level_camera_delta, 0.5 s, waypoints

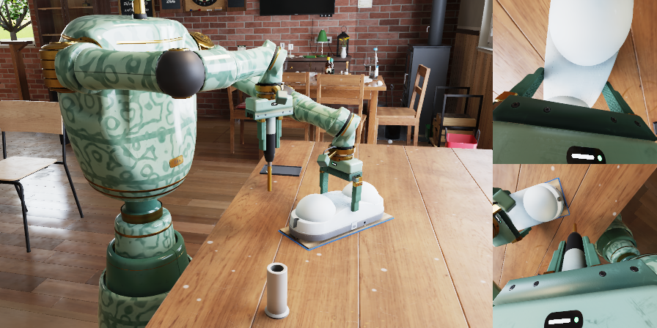R 52 296 1027, 0 100 0, -87 0 -49, 30. L 243 465 1056, 0 100 0, -54 0 84, 107. Base. Camera 542, -1 32 95, 100 2 0

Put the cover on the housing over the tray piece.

R501500499500500500470 L500502500499500500503 B500500500
